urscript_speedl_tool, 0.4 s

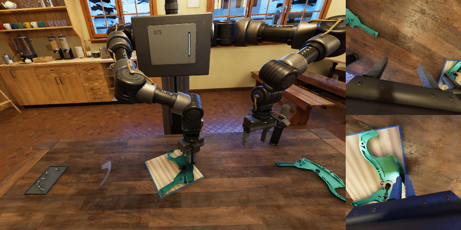R 58 538 529, 0 100 0, 86 0 51, 10. L 321 429 511, 0 100 0, -97 0 -26, 80. Base. Camera 572, -2 49 87, 100 5 0

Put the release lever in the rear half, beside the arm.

speedl(in_tool([0.000, 0.001, 0.007, 0.00, 0.00, 0.00]), a=5) # right
rq_move(237) # right
speedl(in_tool([0.000, 0.000, 0.000, 0.00, 0.00, 0.00]), a=5) # left
rq_move(70) # left
set_base([0.000, 0.000, 0.000])
